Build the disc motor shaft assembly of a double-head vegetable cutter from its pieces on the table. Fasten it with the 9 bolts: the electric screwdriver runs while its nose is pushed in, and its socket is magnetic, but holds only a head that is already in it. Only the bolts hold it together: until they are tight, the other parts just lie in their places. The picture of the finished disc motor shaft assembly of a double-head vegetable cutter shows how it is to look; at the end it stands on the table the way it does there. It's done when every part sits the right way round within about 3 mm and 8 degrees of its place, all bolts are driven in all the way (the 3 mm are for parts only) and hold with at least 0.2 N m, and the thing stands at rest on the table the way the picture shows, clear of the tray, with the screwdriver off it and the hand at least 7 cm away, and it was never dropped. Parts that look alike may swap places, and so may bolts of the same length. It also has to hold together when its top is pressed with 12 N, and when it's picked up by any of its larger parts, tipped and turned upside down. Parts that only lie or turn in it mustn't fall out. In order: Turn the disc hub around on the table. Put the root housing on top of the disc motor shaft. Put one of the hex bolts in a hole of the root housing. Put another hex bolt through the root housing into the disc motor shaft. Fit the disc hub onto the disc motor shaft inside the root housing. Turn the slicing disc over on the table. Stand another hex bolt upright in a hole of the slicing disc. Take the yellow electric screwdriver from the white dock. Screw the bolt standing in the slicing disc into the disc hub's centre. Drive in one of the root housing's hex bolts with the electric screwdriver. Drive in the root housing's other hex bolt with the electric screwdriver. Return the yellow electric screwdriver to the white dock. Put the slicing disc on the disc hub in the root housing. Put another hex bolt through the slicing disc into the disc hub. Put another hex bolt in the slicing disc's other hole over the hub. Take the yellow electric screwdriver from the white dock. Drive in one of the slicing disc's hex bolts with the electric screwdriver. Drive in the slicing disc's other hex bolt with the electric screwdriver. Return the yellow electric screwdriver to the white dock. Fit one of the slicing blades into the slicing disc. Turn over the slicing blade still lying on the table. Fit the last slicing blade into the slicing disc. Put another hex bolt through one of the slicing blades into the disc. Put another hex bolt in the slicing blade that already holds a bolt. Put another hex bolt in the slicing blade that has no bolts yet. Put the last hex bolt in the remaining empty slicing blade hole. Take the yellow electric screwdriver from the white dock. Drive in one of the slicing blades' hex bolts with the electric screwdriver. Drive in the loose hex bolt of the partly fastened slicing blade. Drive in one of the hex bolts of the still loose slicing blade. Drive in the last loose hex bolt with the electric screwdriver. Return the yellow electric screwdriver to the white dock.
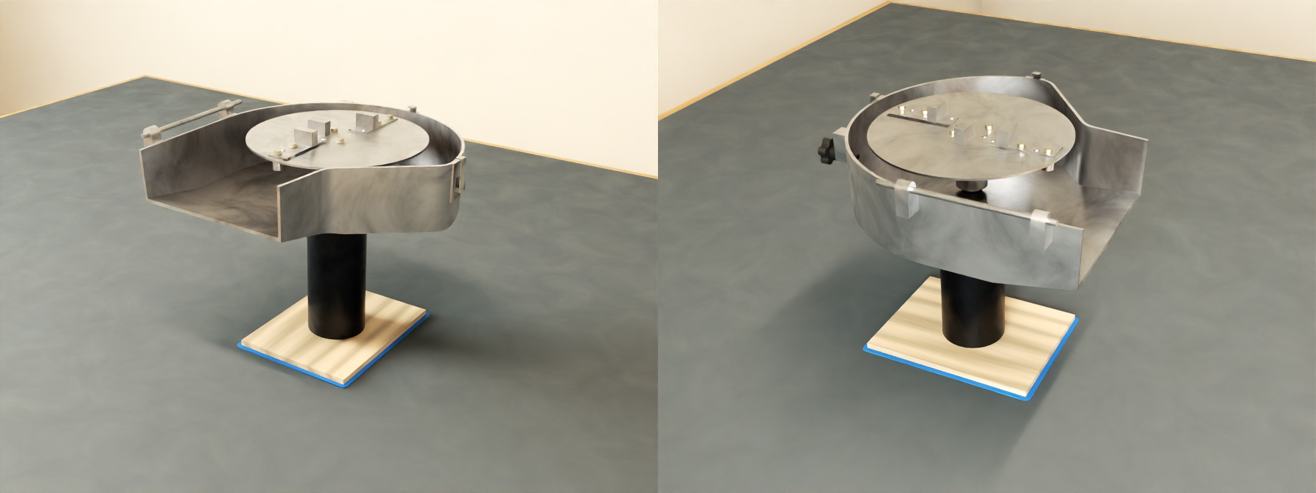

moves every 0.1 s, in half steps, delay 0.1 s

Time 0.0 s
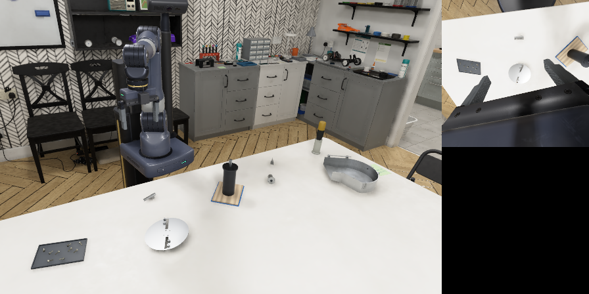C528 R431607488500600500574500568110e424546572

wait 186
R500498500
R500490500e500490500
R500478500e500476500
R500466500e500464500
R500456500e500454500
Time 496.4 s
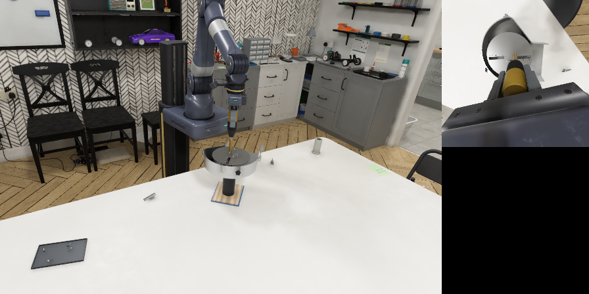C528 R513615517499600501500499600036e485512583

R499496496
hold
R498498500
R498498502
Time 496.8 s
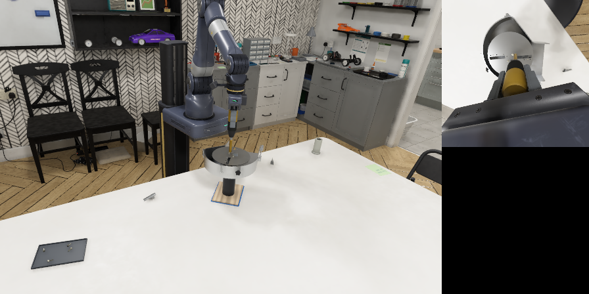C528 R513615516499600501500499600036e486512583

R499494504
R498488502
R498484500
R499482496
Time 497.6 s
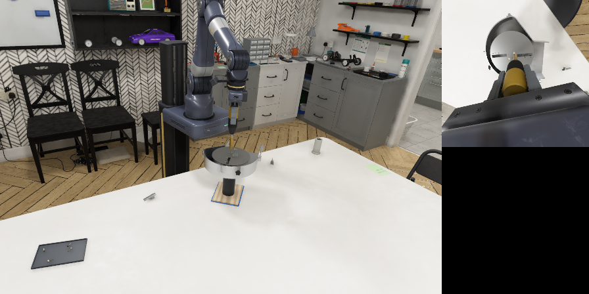C528 R514610515499600501500499600036e485512583

hold
hold
hold
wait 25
R495502503
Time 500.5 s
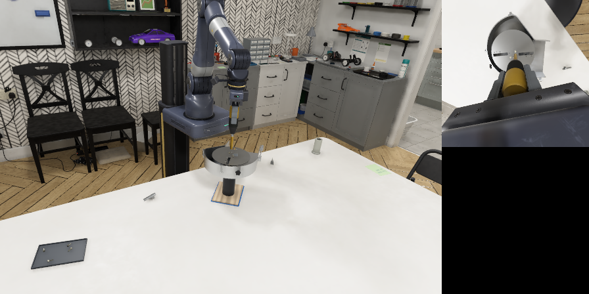C528 R514610514499600501500499600036e485512583

R491508504
R490510502
R494508501
R498508500
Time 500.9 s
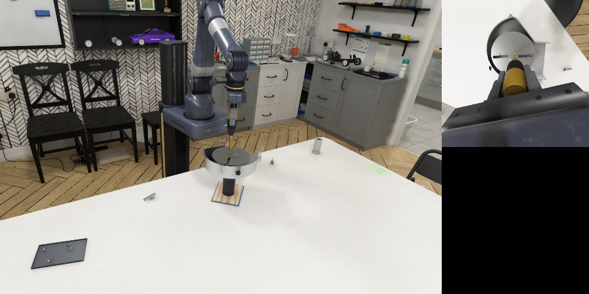C528 R512612514499600500500500600036e485512583

R500506500
R500504502
R498502502
R498502502
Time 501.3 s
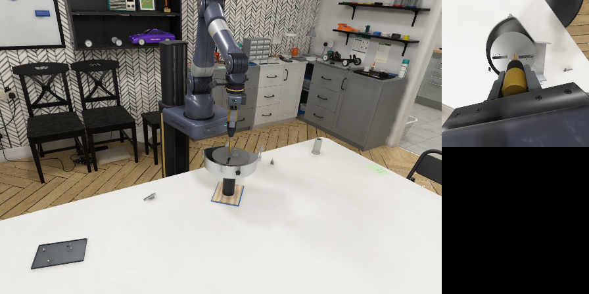C528 R513614515499600501500499600036e486512582

R498502502
R500502502
R500504502
R500508502
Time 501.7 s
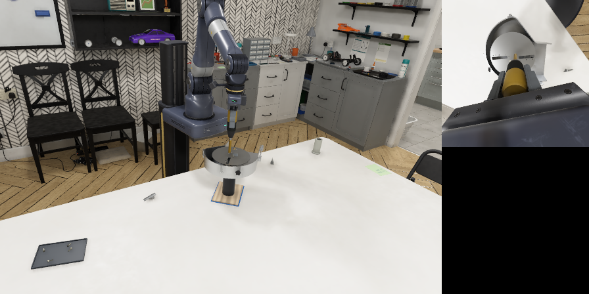C528 R513614515499600500500500600036e486512582

R500510502
R498508502
R498508502
hold
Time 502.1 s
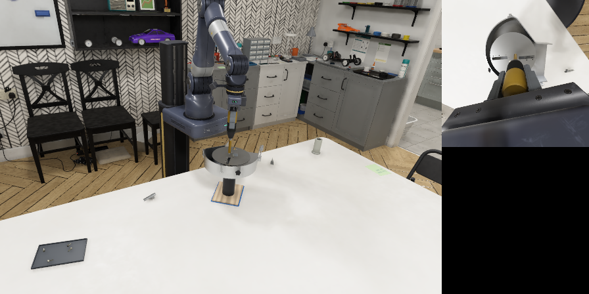C528 R512615515499600500500500600036e486512581

R500506500
hold
hold
hold
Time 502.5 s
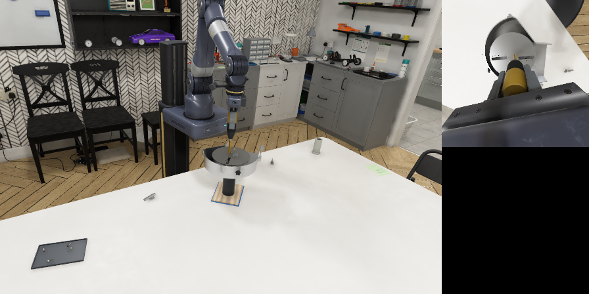C528 R513615515498600500500500600036e486512581

hold
hold
R500506502
hold
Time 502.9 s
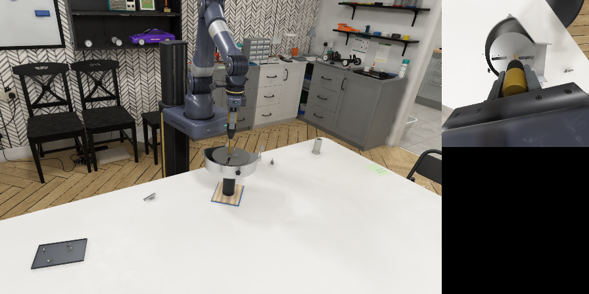C528 R513615515498600500500500600036e486512581

hold
hold
R498506500
hold
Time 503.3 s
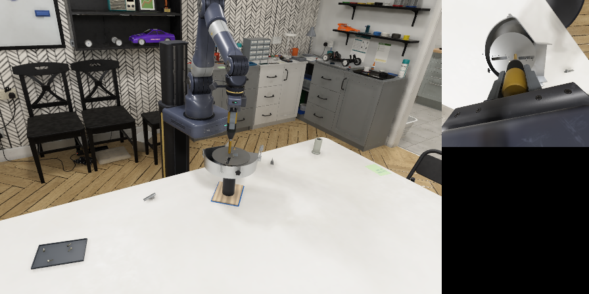C528 R513616515498600500500500600036e486512581

hold
hold
hold
hold
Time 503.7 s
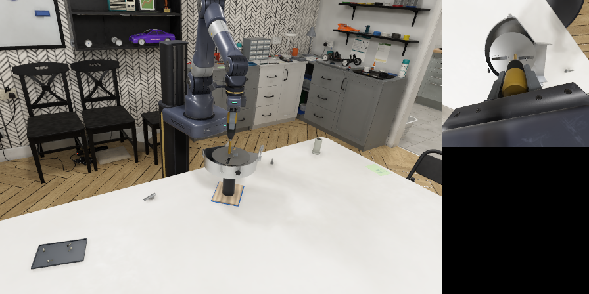C528 R512616515499600500500500600036e486512581

hold
R500506500
hold
hold
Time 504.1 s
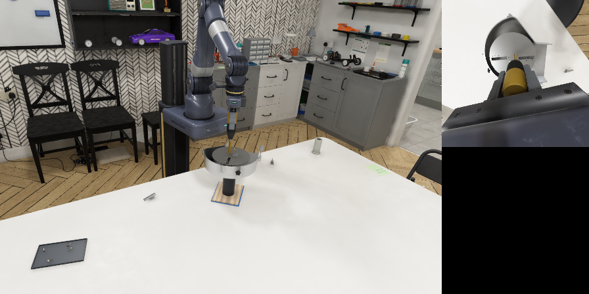C528 R512616515499600500500500600036e486512581

hold
hold
R500506502
hold
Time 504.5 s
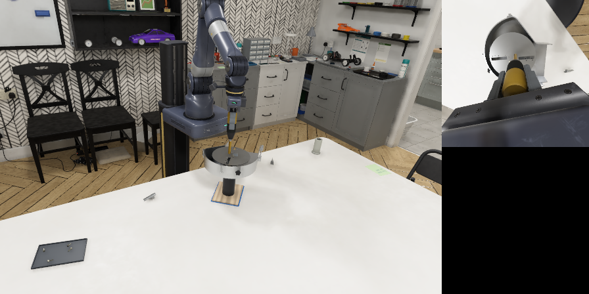C528 R512616515499600500500500600036e486513581

R500506500
hold
hold
hold
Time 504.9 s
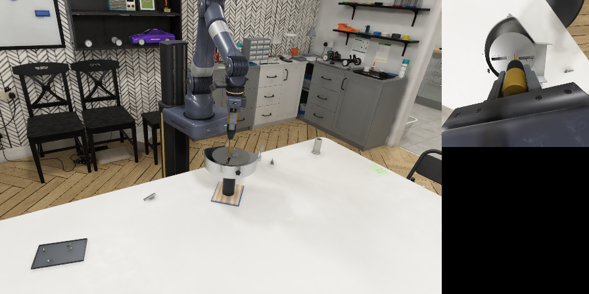C528 R513616515498600500500500600036e486513581

hold
hold
hold
hold
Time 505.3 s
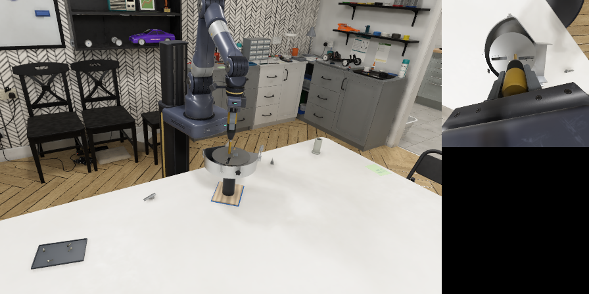C528 R513616515498600500500500600036e486513581

R500506502
hold
hold
R500506500
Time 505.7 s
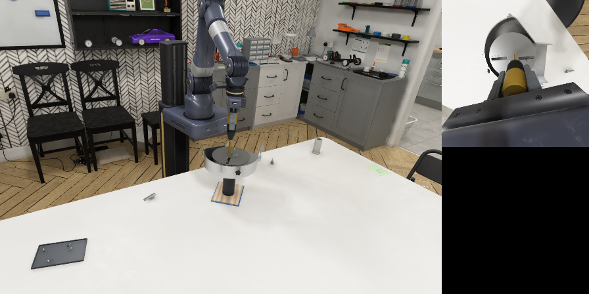C528 R513616515498600500500500600036e486513581

hold
hold
hold
hold
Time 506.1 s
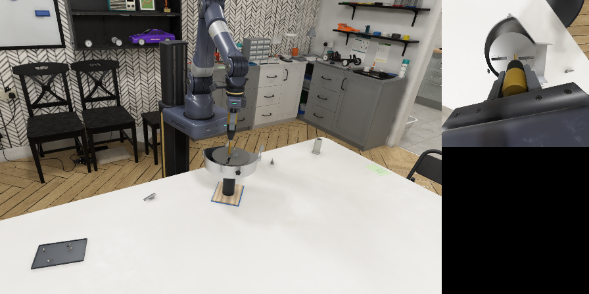C528 R513616515498600500500500600036e486513580

hold
hold
hold
hold
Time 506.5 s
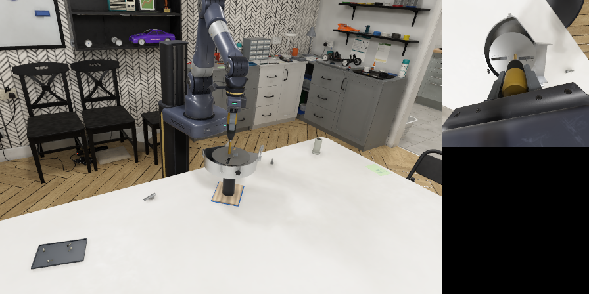C528 R513616515498600500500500600036e486513580

hold
hold
hold
hold
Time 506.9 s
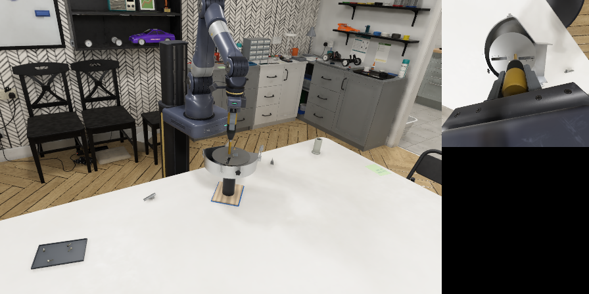C528 R513616515498600500500500600036e486513580

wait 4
R500494500
R500478500
R503462497
R508450492
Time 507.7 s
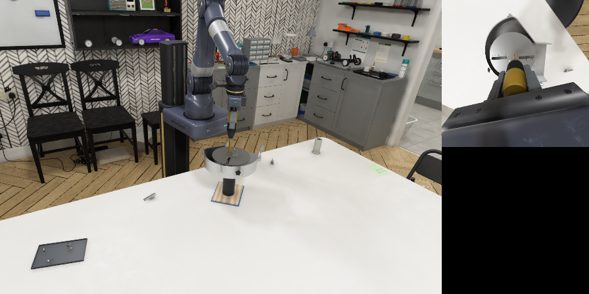C528 R513614515499600501500499600036e486512581

R514460482
R522474472
R521494473
R513512483
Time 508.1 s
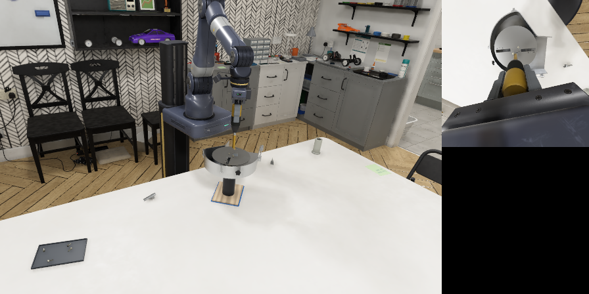C528 R517607510499600501500499600036e486512581

R505518493
R502508498
hold
hold
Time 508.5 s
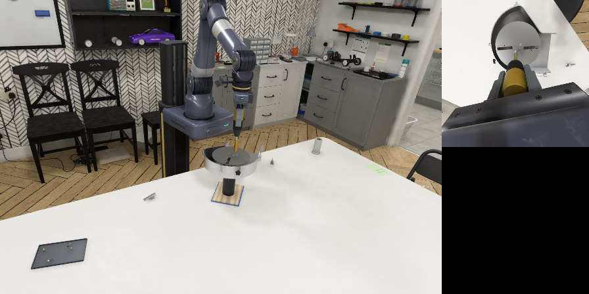C528 R518609508499600501500499600036e488514578

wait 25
R494502501
R488508503
R489510505
R493510504
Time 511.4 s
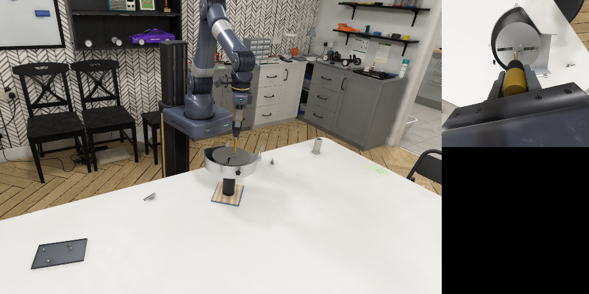C528 R517611509499600501500499600036e488514578

R497508503
R498506500
R500504500
R498502500
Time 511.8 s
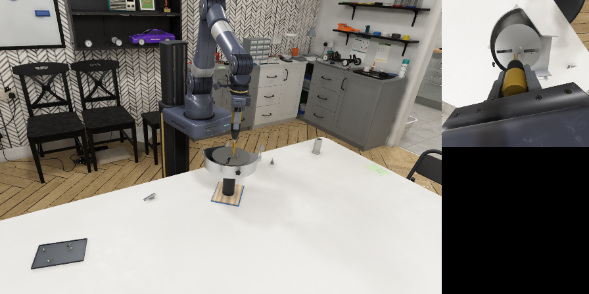C528 R516613509499600501500499600036e488514577

R498502500
R498502500
R500502500
R498502500
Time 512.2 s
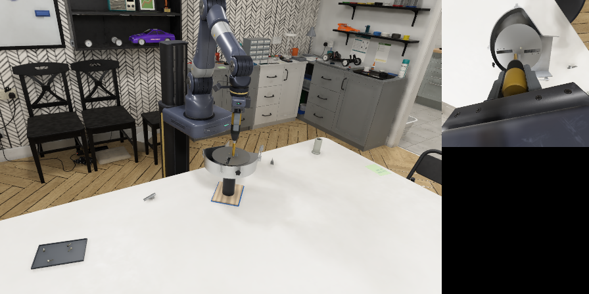C528 R516614509499600501500499600036e488514576

R498506502
R498508502
R498508502
R498508502
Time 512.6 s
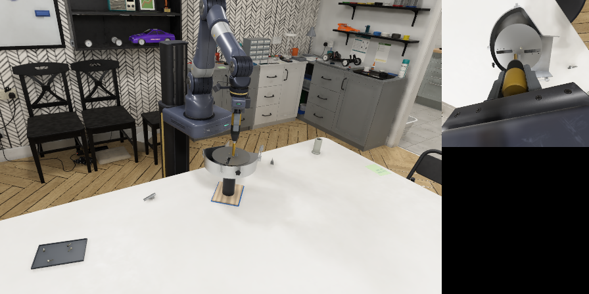C528 R516615509499600500500500600036e488514576

R498508502
hold
hold
hold
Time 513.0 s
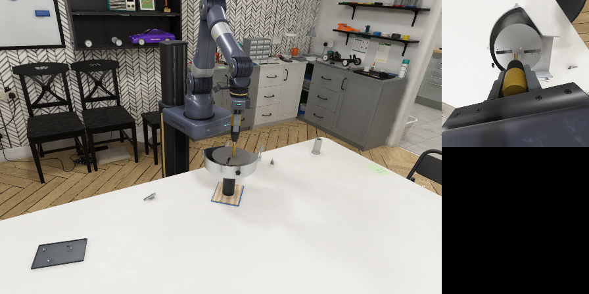C528 R516615509499600500500500600036e488514576

hold
R500506500
hold
hold
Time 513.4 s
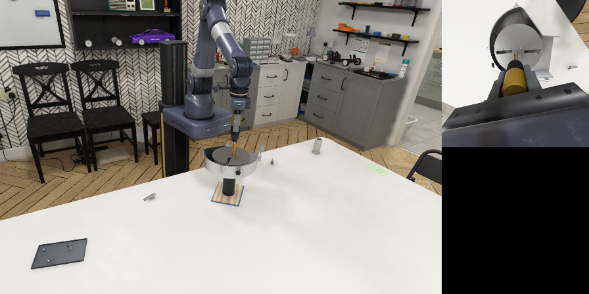C528 R516615509499600500500500600036e488514576

hold
R498506500
hold
hold
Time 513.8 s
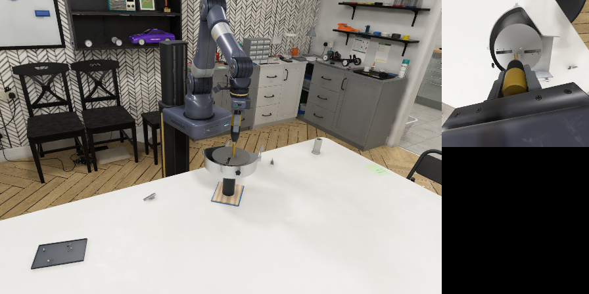C528 R516616509499600500500500600036e488515576

hold
hold
hold
hold
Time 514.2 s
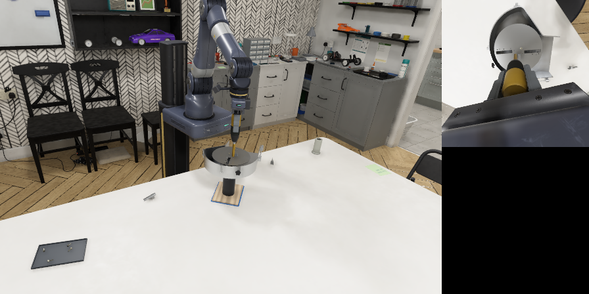C528 R516616509499600501500499600036e488515576

hold
hold
hold
R498506502
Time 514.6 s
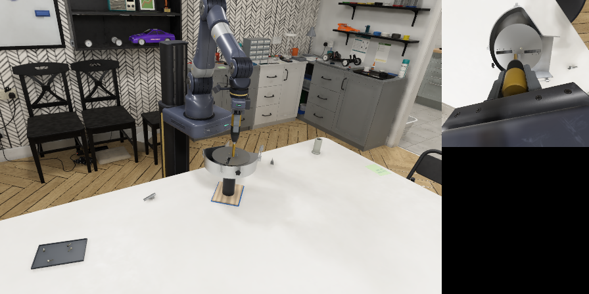C528 R516616509499600501500499600036e488515576

hold
hold
hold
hold
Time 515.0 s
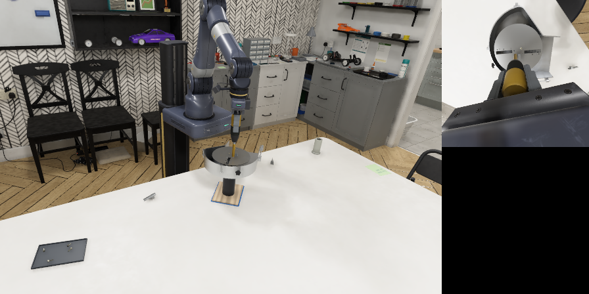C528 R516616509499600500500500600036e488515576

hold
hold
R498506500
hold
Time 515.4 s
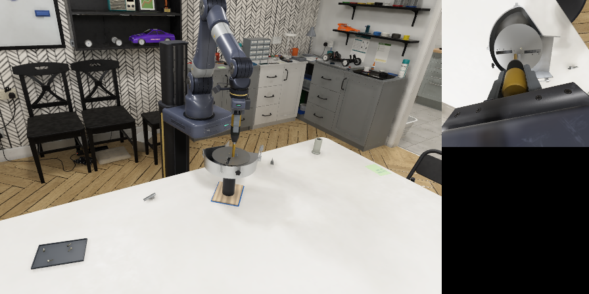C528 R516616509499600500500500600036e488515576

hold
hold
hold
hold
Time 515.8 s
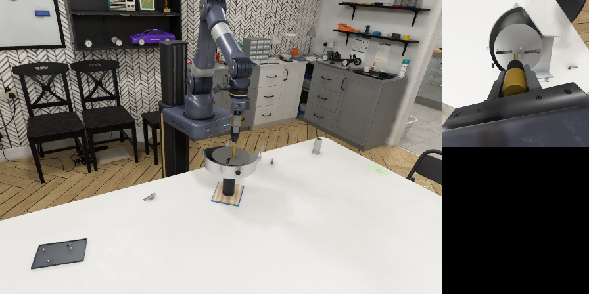C528 R516616509499600500500500600036e488515576

hold
R500506502
hold
hold
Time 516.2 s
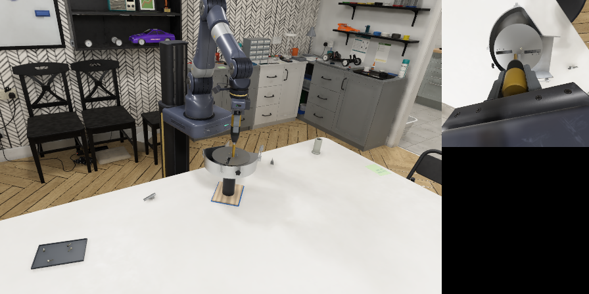C528 R516616509499600500500500600036e488515576

hold
hold
hold
hold
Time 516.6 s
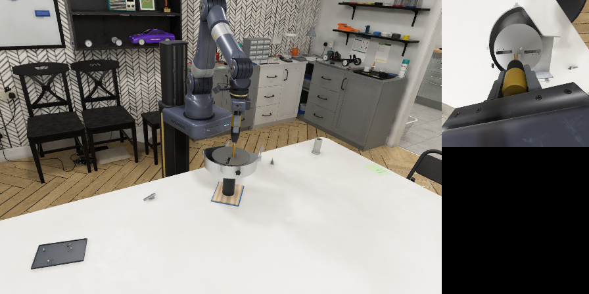C528 R516616509499600500500500600036e488515576

hold
hold
hold
hold
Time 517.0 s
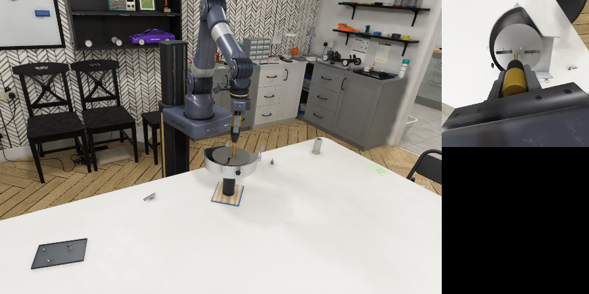C528 R516616509499600500499500600036e488515576

hold
hold
hold
hold
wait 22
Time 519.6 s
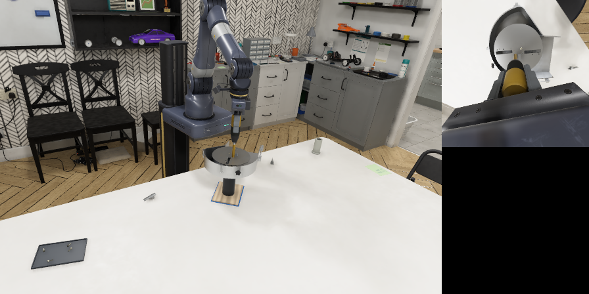C528 R516616509499600500500500600036e488515576

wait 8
R498490502
R498470502
R504460507
R513460513
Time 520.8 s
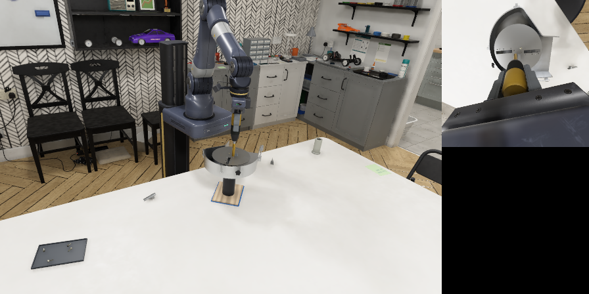C528 R516614509499600500500500600036e488514577

R534470531
R554476547
R567484563
R573490568
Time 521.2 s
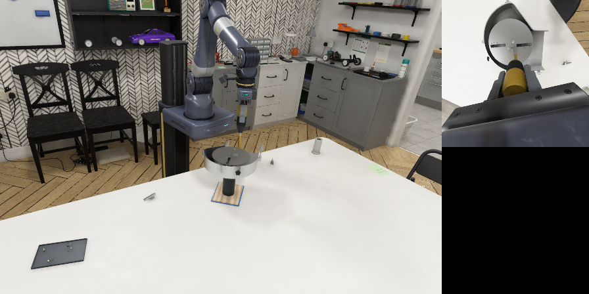C528 R523607515499600500500500600036e488512583

R575498571
R575504571
R573504570
R575504567
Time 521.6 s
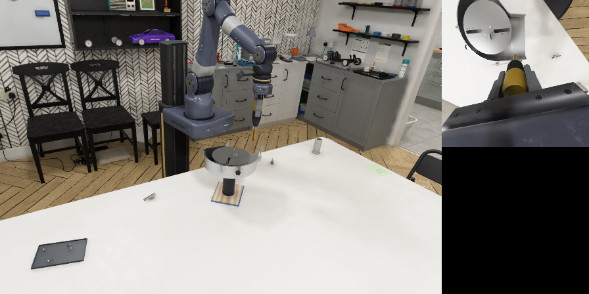C528 R540607530499600500500500600036e491511588

R577506567
R581506568
R581506568
R576508565
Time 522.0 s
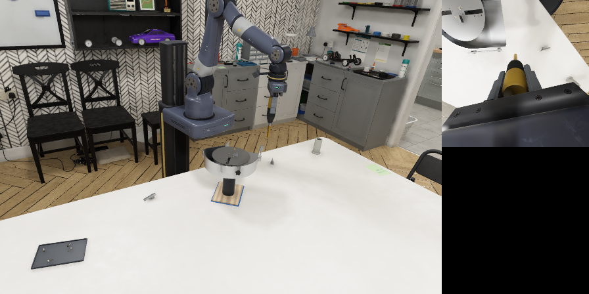C528 R557608545499600500500500600036e498512591

R576508565
R579508566
R575508567
R573512570
